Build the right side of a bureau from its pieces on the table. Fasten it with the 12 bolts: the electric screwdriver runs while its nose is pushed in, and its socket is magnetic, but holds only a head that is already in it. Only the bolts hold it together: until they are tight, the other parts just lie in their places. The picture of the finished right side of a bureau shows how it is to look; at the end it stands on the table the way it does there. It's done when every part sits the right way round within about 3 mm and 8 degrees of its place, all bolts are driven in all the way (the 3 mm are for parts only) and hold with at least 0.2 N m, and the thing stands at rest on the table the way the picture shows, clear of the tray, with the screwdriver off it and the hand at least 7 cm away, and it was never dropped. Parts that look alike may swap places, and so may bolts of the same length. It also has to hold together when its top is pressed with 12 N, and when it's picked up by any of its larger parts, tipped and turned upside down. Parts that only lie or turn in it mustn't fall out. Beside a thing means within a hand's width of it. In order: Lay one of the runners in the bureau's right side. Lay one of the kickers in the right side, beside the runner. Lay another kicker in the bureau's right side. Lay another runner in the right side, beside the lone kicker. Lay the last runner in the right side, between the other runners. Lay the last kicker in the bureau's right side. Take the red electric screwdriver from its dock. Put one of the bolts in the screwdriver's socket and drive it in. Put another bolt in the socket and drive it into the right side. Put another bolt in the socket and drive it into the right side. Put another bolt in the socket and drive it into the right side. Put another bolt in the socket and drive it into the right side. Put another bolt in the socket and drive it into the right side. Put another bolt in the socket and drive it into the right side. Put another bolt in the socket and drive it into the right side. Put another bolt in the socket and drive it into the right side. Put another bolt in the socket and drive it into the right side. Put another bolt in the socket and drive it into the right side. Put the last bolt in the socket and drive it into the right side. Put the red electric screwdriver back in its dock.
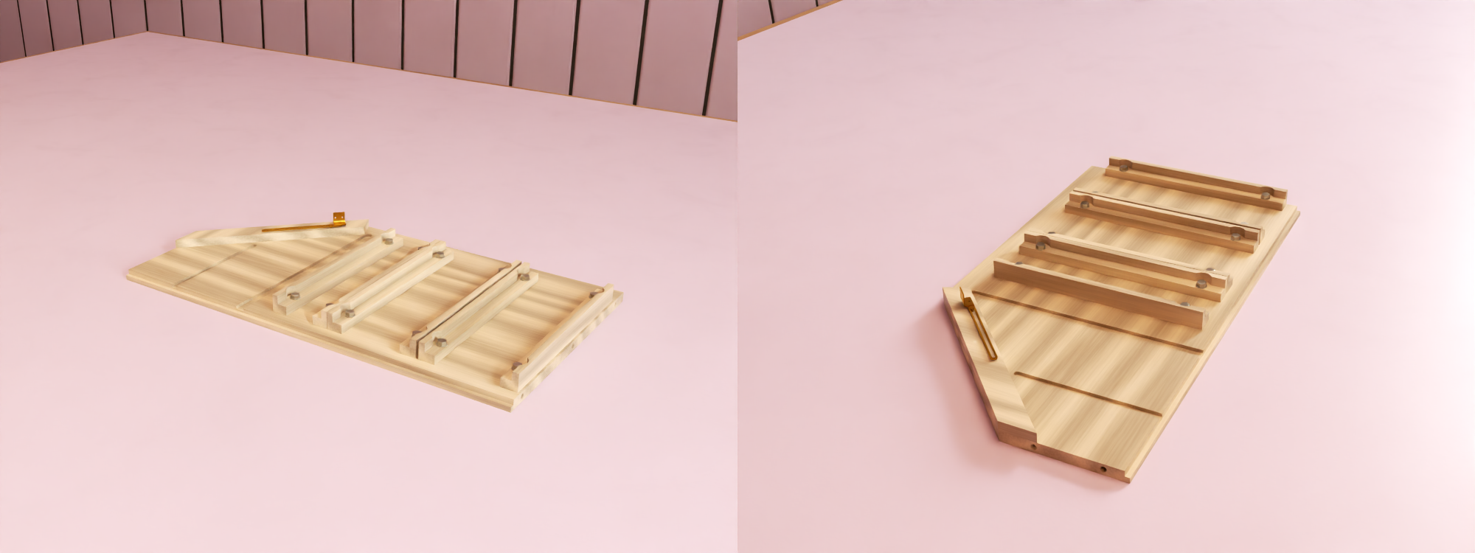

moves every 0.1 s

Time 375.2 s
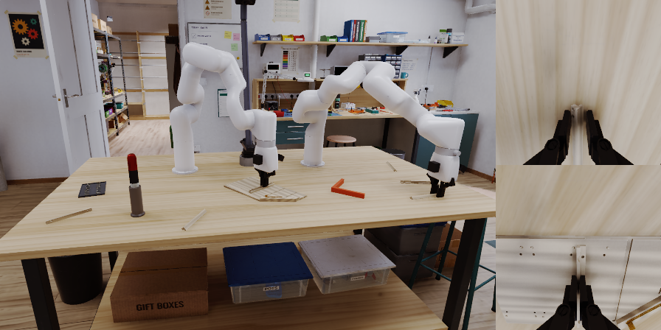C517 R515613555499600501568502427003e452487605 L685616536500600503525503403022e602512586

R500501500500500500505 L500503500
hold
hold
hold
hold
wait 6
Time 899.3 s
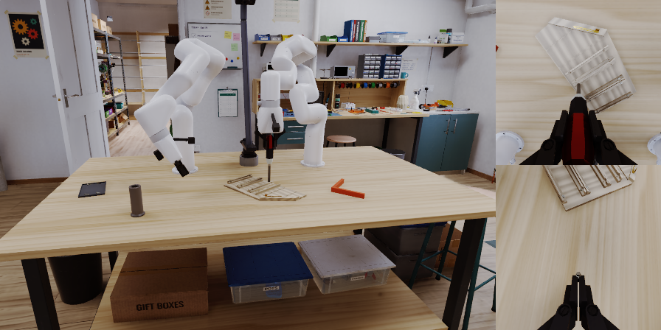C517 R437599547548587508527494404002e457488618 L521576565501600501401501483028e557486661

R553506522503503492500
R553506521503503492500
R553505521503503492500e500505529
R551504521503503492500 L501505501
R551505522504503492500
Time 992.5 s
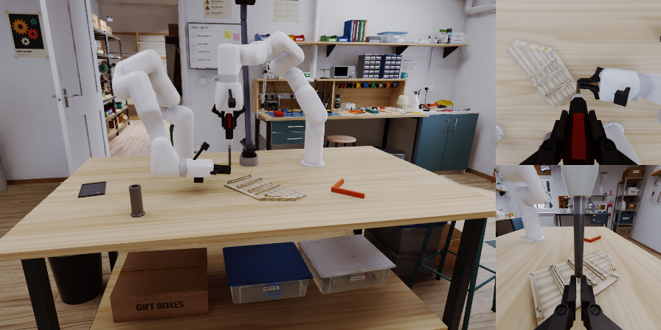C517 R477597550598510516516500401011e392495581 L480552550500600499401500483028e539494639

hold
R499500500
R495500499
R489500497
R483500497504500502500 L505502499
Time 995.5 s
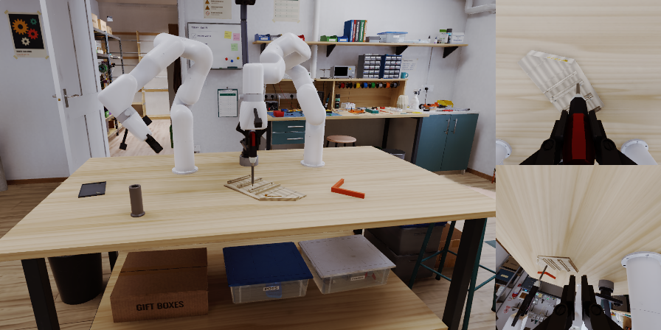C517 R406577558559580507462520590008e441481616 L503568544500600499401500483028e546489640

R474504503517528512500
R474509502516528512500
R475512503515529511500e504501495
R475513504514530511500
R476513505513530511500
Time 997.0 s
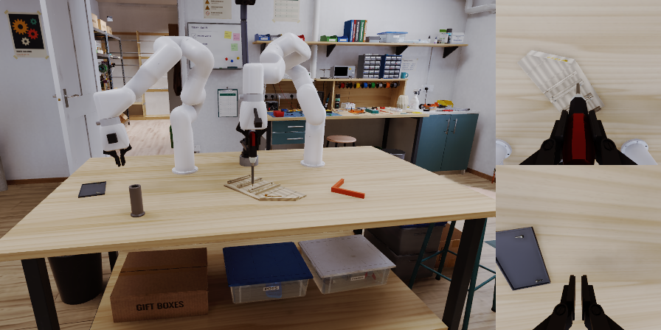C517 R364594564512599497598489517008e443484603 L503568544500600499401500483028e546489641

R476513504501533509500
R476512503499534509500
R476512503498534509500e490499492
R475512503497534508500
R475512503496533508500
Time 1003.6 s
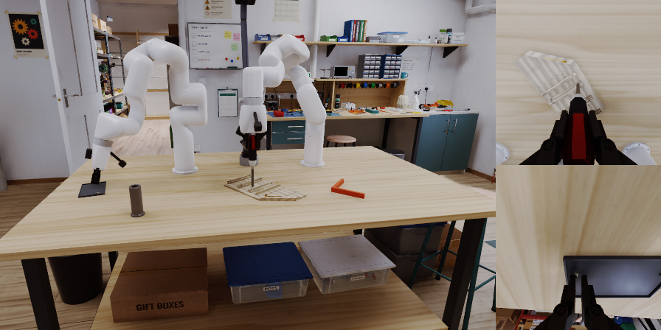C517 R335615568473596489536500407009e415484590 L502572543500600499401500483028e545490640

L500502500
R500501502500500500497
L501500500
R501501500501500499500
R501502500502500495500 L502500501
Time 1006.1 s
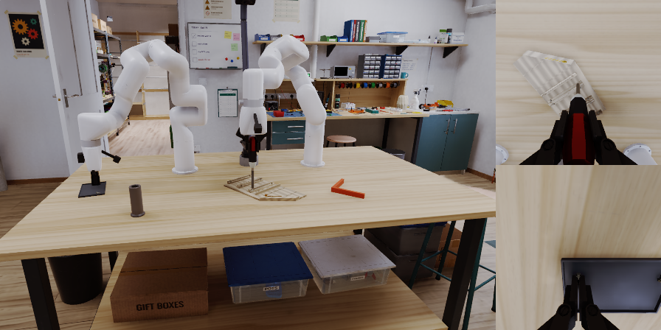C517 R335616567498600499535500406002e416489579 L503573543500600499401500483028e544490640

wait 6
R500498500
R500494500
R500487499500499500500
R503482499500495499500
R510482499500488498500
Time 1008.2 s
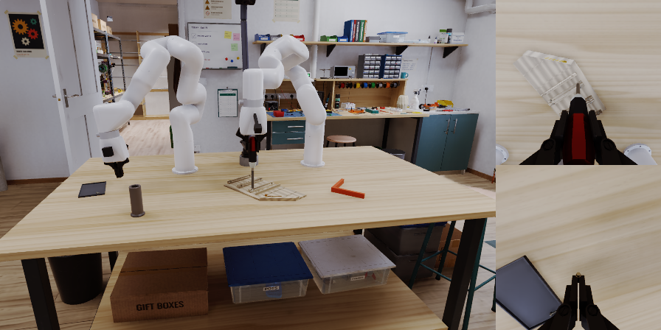C517 R364607565513599502599488497002e432482600 L502573543500600499401500483028e544490640

R529501500496466494500 L500503500
R531501499495465494500 L500504500
R529499498494465494500e512500511 L500504500
R528499498494466494500 L500504500
R529500500493466494500 L500506501
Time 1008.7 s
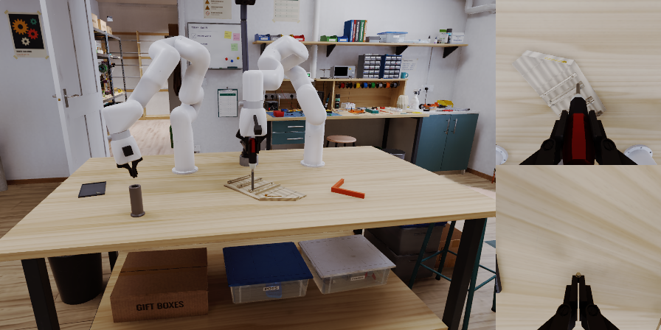C517 R379607565521598504579481558002e440482604 L502575543500600499401500483028e544491640

R529500499492466494500 L500506501
R528499499492467493500e507500512 L500506501
R528499499492467493500
R528500500492467493500
R529500498491467493500e504500513
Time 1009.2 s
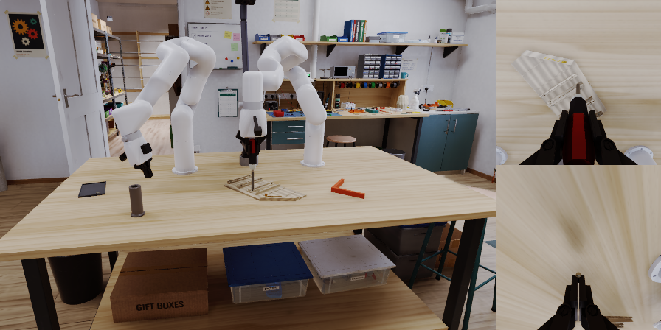C517 R395607564529596505528486595002e446483610 L502575543500600499401500483028e543491640

R529500498490467493500
R531500499489467493500
R529500499488468493500e503501515 L501505501
R528500499488468493500
R529500499488468492500
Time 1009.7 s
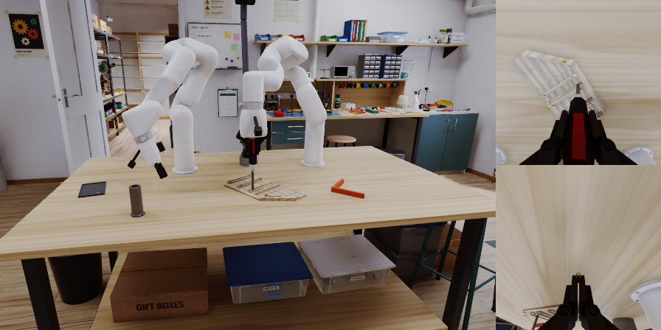C517 R410607563537593506468506595002e448483618 L503576543500600499401500483028e543491640

R529499498487468493500e498499513
R530500499486468493500 L499505502
R530500499486469492500
R530499500486469492500
R529499500485469492500e494499512 L500505501
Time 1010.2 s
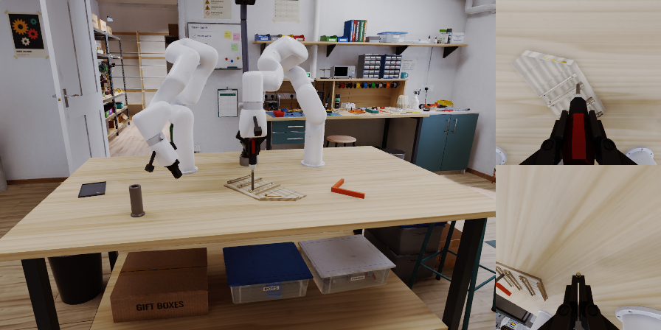C517 R426606563545589508425533557002e447484624 L502576543501600499401500483028e543491640

R529499499484469492500
R527499499484471492500
R528499500483470492500 L500505501
R528499500483471492500e492498507
R529499500482470492500 L500506501
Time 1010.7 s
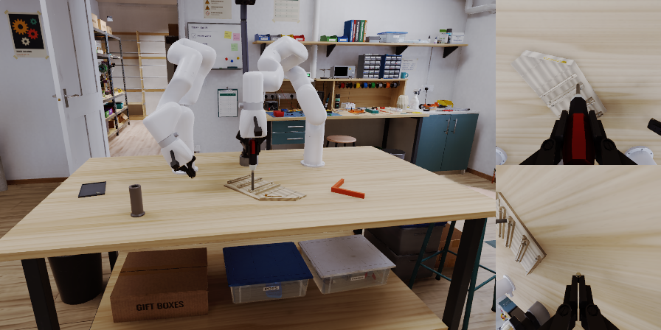C517 R442606562552585509415553496002e444483629 L503576543500600499401500483028e543491640

R528499499482471492500
R528499498482472492500
R529499498481472491500e487496496
R529500499480472491500
R530500499479472491500
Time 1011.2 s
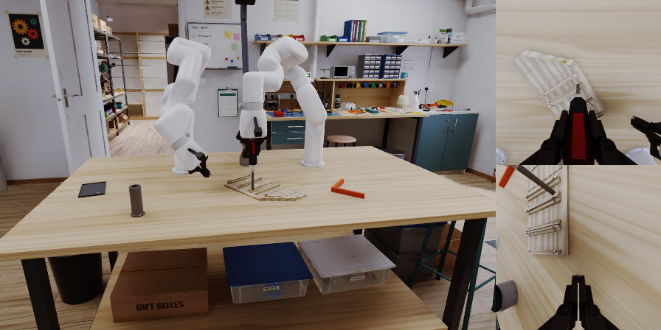C517 R457605562560580510441552438002e438481628 L503576543500600499401500483028e543491639

R530499498479473492500
R529498498479474492500 L500505502
R530498498478473491500e490497490 L500506502
R528499499478474491500
R527500499479475492500
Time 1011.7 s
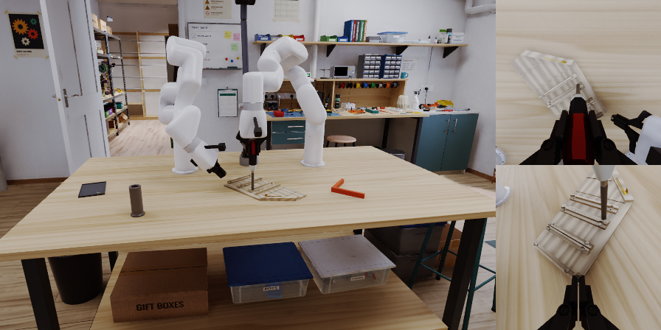C517 R472605561566574511488525404002e434480623 L503576543500600499401500483028e543491640

R525503499481478493500
R520507499484483494500 L499505501
R513514500489489496500
R506517500494495498500
R501516500498498499500
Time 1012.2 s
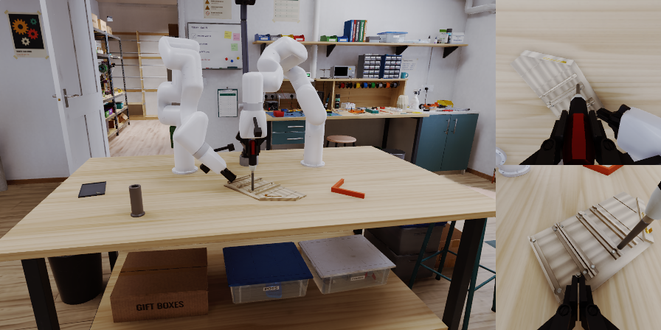C517 R481610561570571512516501401002e429480609 L502576543501600499401500483028e543491640

R500512499
R500508499
R500506500
R500503500
hold
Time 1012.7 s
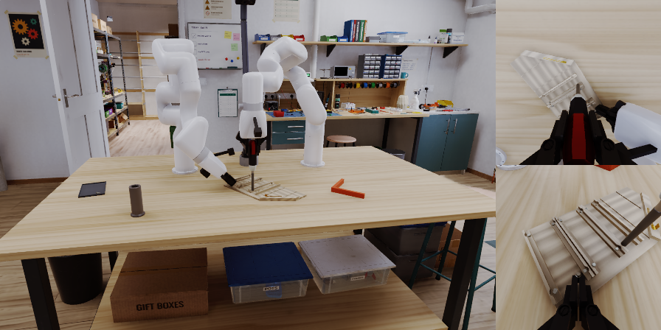C517 R481614560570570512517500401002e425480602 L502577543500600499402500483028e543491639

hold
hold
L500503501
L500501501
L500499501
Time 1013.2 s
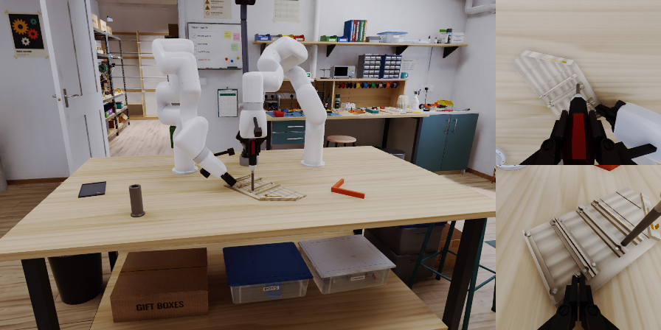C517 R481614560570570512517500401002e425480602 L503576543500600499401500483028e543491640

L499499501
hold
hold
L500500500
hold
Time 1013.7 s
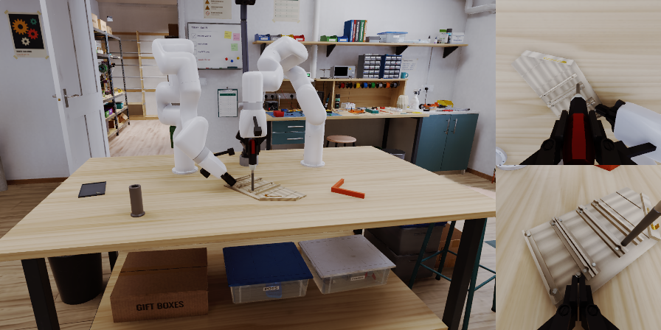C517 R481614560570570512517500401002e425480602 L502576543501600499401500483028e543491640

hold
hold
hold
hold
hold
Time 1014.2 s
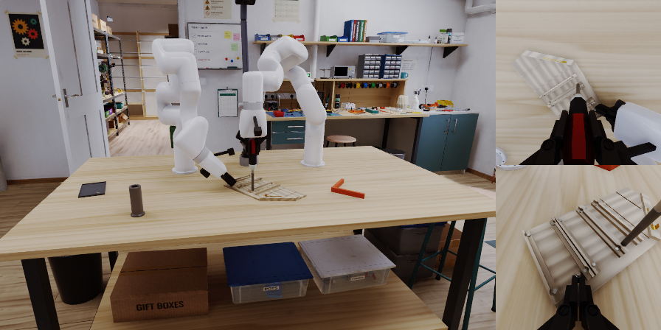C517 R481614560570570512517500401002e425480602 L502576543500600499401500483028e543491640

hold
hold
hold
hold
hold
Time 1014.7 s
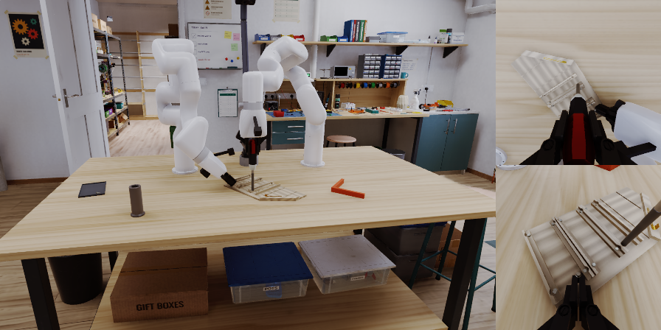C517 R481614560570570512517500401002e425480602 L502576543500600499401500483028e543491640

hold
hold
hold
hold
hold
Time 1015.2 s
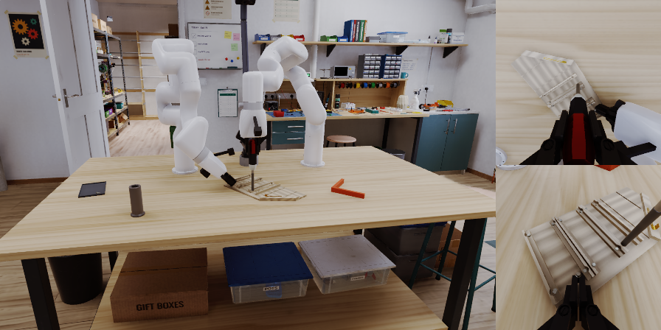C517 R481614560570570512517500401002e425480602 L502576543500600499401500483028e543491640

hold
hold
hold
hold
hold
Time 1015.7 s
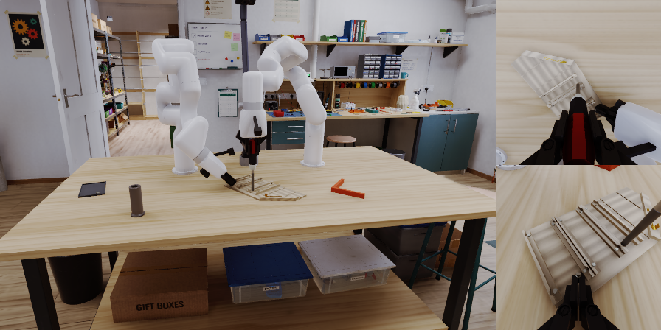C517 R481614560570570512517500401002e425480602 L502576543500600499401500483028e543491640

hold
hold
hold
hold
hold
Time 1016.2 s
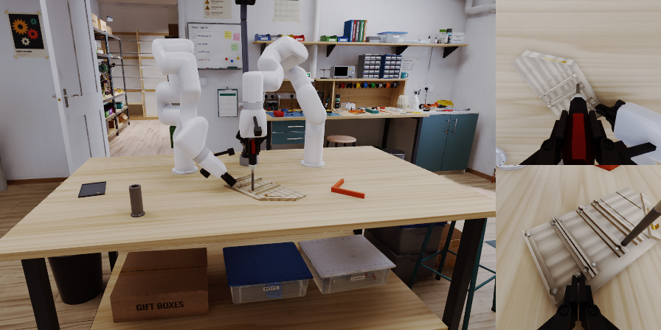C517 R481614560570570512517500401002e425480602 L502576543500600499401500483028e543491640

hold
hold
L500498500
L500496500
L500489500
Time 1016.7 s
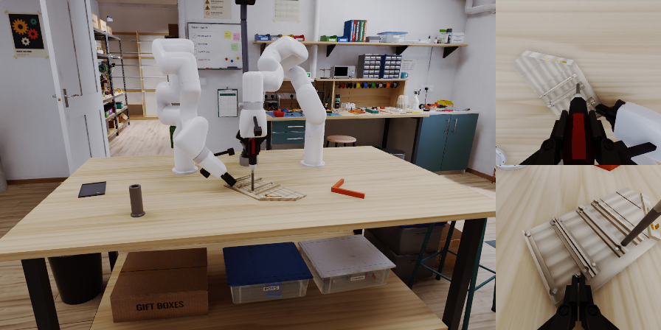C517 R481614560570570512517500401002e425480602 L503576543500600498401500483028e544491640

L499479500
R500500500 L495470502e509494500
R499496500500500500500 L487466506
R498490497502497496500 L478464507
R497484492504494491500 L469463509
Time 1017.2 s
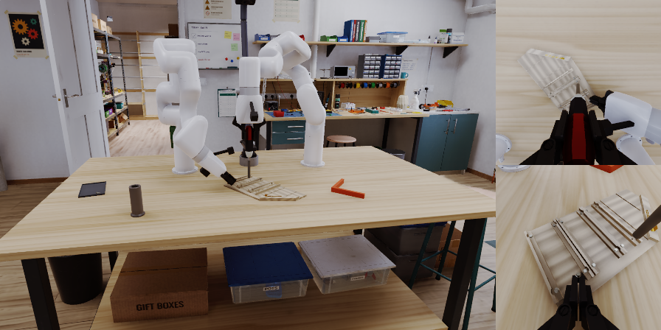C517 R481612560571569514518501402002e426480604 L497561545500600499401499483028e546489641

R495480486508489484500e475507469 L464467510
R491479482510485477500 L462469510
R488480479512484473500 L469478508
R489482480512486471500e447541437 L478489506
R492484482510488473500 L487498504
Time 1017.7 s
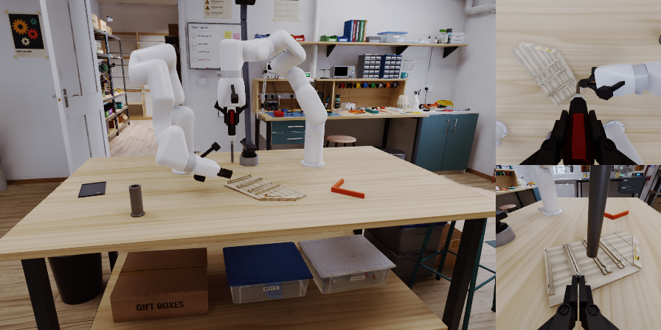C517 R478601551585533540541504409002e406491580 L481548550500600499401500483028e541493639

R496487490508491478500e462540464 L494503502
R502490497505495486500 L499504501
R504494500
R505496501 L500499500500501501500
R502499501500500499500
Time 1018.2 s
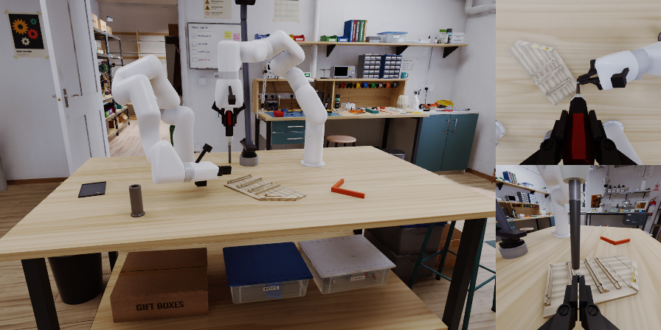C517 R478597549586511549549500413002e396501571 L480549551500600499401500484028e540493639

R500500500 L500499500500500500500
hold
L500499500
hold
hold
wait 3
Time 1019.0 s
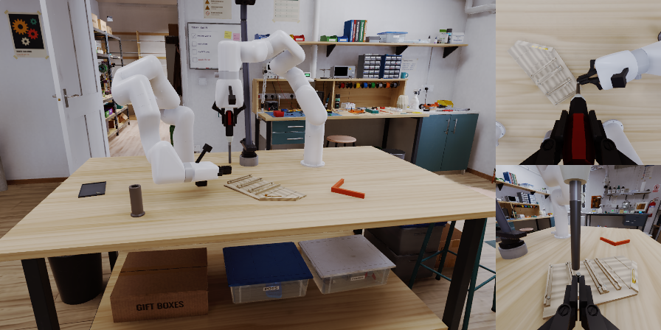C517 R478597549587510549549500413002e395502570 L480549551500600499401500484028e540493639

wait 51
L500501499
L500502498
L500504497
L499503498
L500503499
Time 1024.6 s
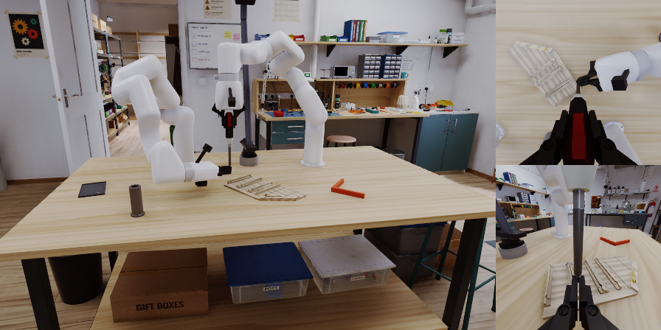C517 R478597549587510549549500413002e395502570 L480551550500600499401500484028e539494638

hold
L501500498
hold
L501500500
L501500502
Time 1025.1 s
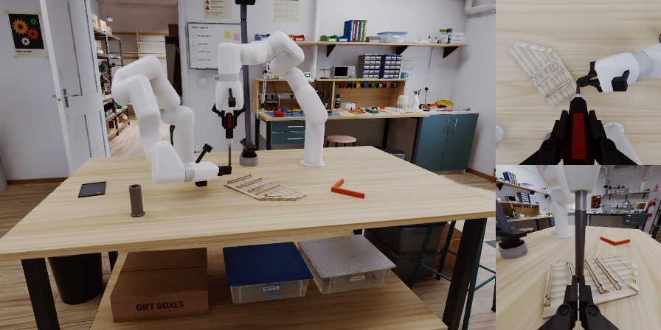C517 R478597549587510549549500413002e395502570 L480551549500600499401499484028e539494638

L500500502
R500499500 L498501501
hold
L498501499
L500501499
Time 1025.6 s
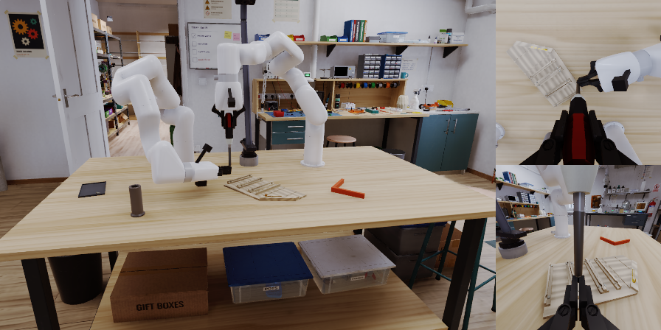C517 R478597549587510549549500413002e395502570 L480551549501600499401500484028e539494638

L500502499
L500504499
L500506499
L499507500
hold
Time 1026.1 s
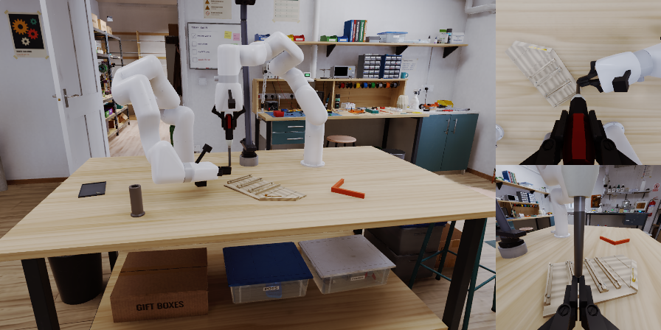C517 R478597549587511549549500413002e395502570 L480552549500600499401500484028e539495638

hold
L500503501
L501500501
L501497500
L500498500
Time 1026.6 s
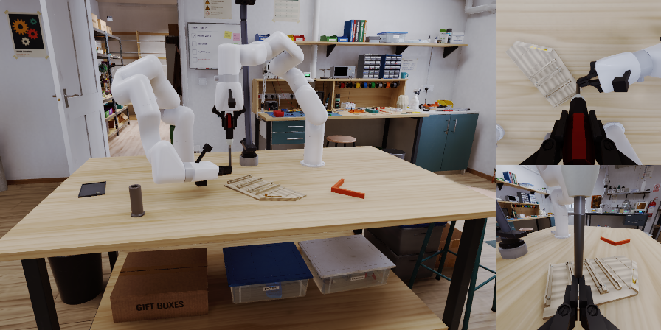C517 R478597549586510549549500413002e395502570 L480552549500600499401500484028e539494639

hold
hold
hold
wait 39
R501500500500500500514
R501500500500500500503
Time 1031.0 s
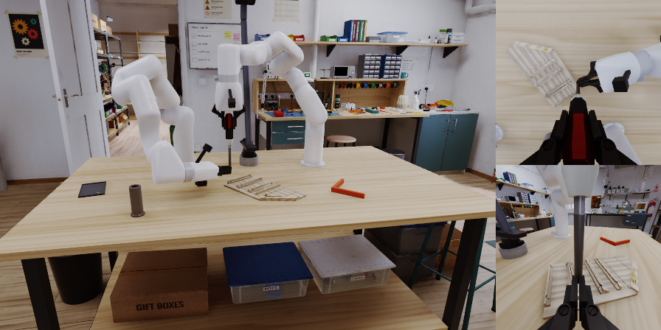C517 R478597549587510549549500413004e395502570 L480552550500600499401500484028e539494639

R500500500
hold
R498501499
R494500497
R488499494501500501500 L501500500
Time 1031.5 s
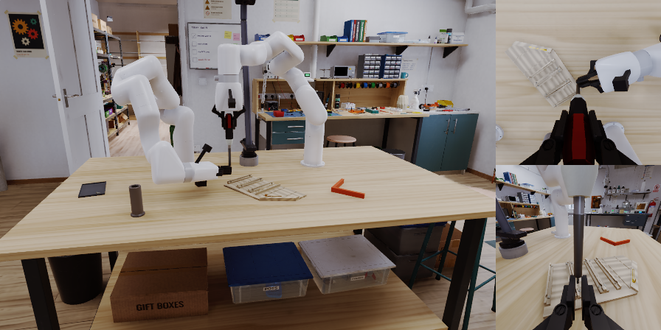C517 R477597549587510549549500413008e395502570 L480552550500600499401500484028e539494639

R480493491503501504500 L507501501
R475486491506501507500e503486514 L515503503e512491505
R469475493511502513500 L528505505
R467465498515503517500 L539508507
R465460498517505520500e524467540 L546510509
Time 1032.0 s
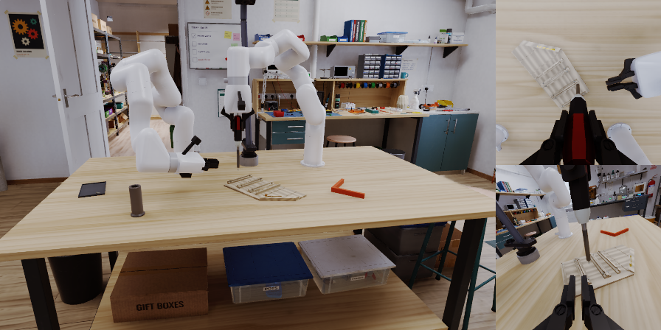C517 R463587545586518548544522413008e398493581 L490555551500600499401499484028e547489643

R467458500518506520500 L549510510
R468457501518507520500 L550512509
R466456500518508521500 L551513509
R467458500518508520500 L548512509
R465458499517509520500 L545510510
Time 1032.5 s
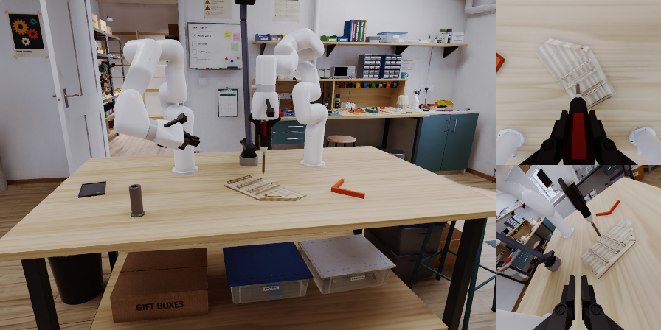C517 R446564545582536544516561422008e412481601 L517562556499600499401499484028e563482652

R465459499517510519500 L536512507
R465459498517511519500 L525514505e495504513
R465460499517511519500 L512512503
R462459500517513519500 L505508500
R459466500516514519500 L501504500
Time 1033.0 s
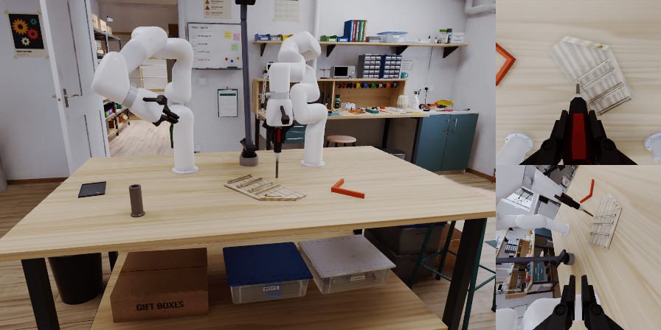C517 R427542545576551540475580445008e420479608 L528568558500600499401500484028e561484658

R454477499515514519500
R450488499515515518500
R447497499515516518500
R446502499514517517500
R448504499513517517500
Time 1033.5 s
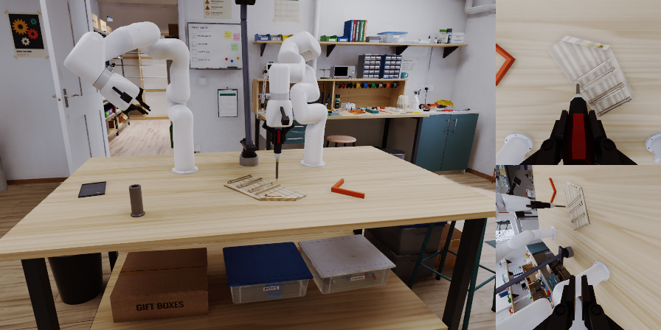C517 R400536545567565535437575480008e413480607 L528569558500600499401500484028e561484658

R452514500512518517500
R459525499512519518500
R467538499511519517500
R473546499510520516500
R476549499509520516500
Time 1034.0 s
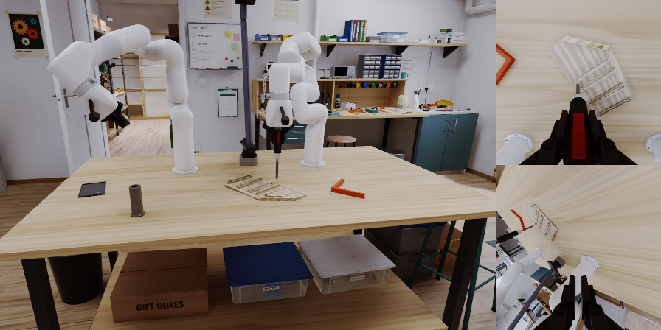C517 R380551544557577528418553522008e407481606 L528569558500600499401500484028e561484658

R475549499509521517500
R477550499508522516500
R477553500508523516500
R478552500507523515500
R477552500506523515500
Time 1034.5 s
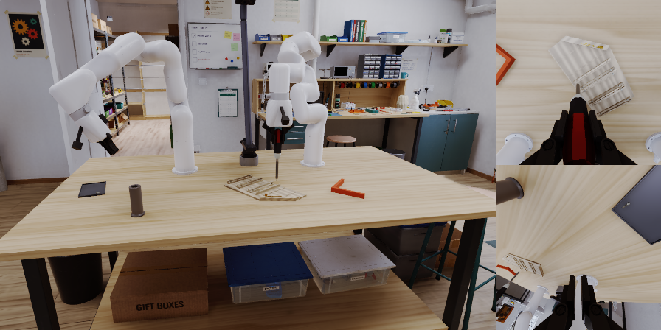C517 R367578544545587521425524561008e403482605 L528569558500600499401500484028e561484658

R476552501505524514500
R476551499504524514500
R476548498503524514500
R479544498502522512500
R484534499501517509500
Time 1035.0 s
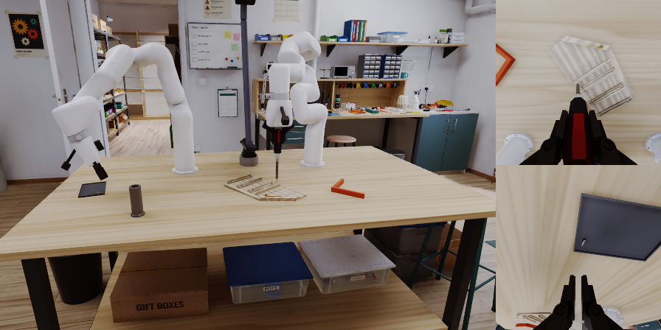C517 R354603544531594513455503589008e393486604 L528569558500600499401500484028e561484658

R490523499501511506500
R495511498500506504500
hold
hold
hold
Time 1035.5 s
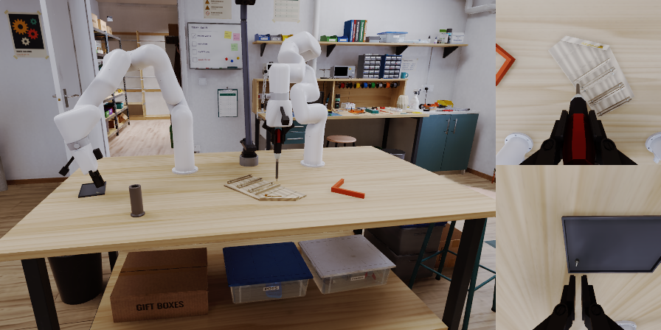C517 R351609544527596510465500594008e390487603 L528569558500600499401500484028e561484658

hold
hold
hold
hold
hold
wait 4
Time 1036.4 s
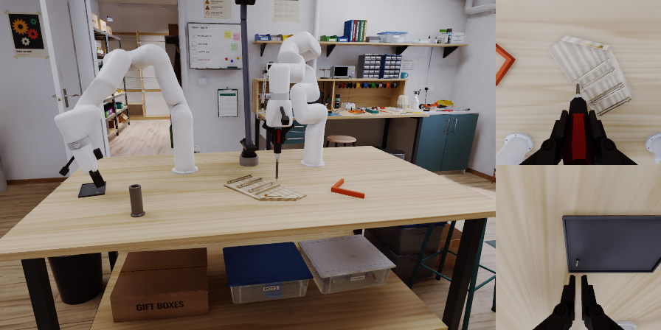C517 R351609544527596510465500594008e390487603 L528569558500600499401500484028e561484658

hold
hold
hold
hold
hold
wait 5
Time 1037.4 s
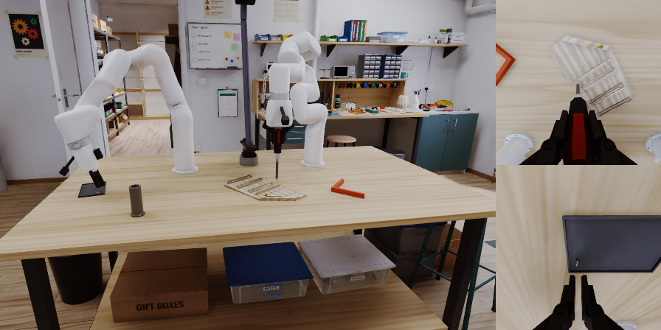C517 R351609544527596510465500594008e390487603 L528569558500600499401500484028e561484658

hold
hold
hold
hold
hold
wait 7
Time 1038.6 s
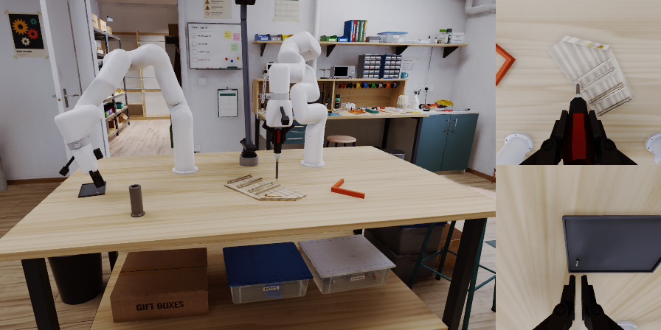C517 R351609544527596510465500594008e390487603 L528569558500600499401500484028e561484658

hold
hold
hold
hold
hold
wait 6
